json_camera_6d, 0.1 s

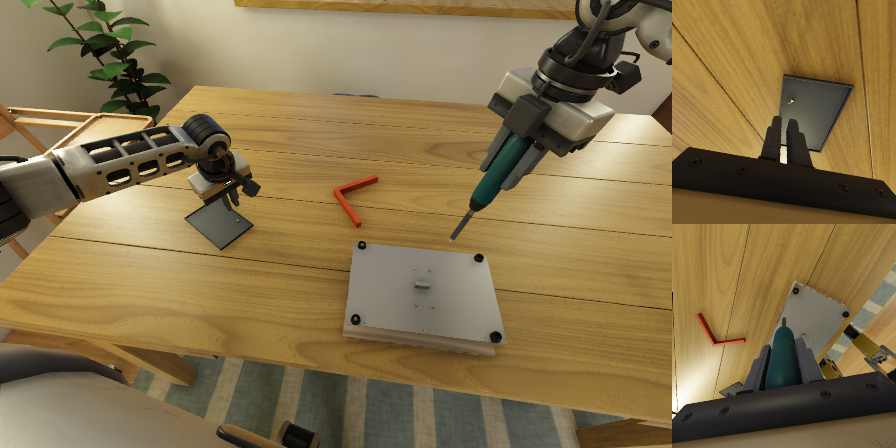R 236 -75 415, -10 62 78, 48 72 -51, 31. L -244 -48 672, -12 46 88, -71 58 -40, 9. Base. Head 18 50. Camera 543, 0 -64 -77
{"right": {"position": [0.236, -0.075, 0.415], "rotation": [0.873, -0.316, 0.370, 0.476, 0.716, -0.510], "gripper": 0.031}, "left": {"position": [-0.244, -0.048, 0.672], "rotation": [0.693, 0.672, -0.262, -0.712, 0.577, -0.401], "gripper": 0.009}, "base": [0.000, 0.000, 0.000], "head": [0.312, 0.873]}

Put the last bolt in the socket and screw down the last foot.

{"right": {"position": [0.277, -0.067, 0.418], "rotation": [0.822, -0.419, 0.385, 0.568, 0.647, -0.509], "gripper": 0.021}, "left": {"position": [-0.250, -0.043, 0.689], "rotation": [0.618, 0.761, -0.200, -0.757, 0.507, -0.413], "gripper": 0.009}, "base": [0.000, 0.000, 0.000], "head": [0.311, 0.872]}
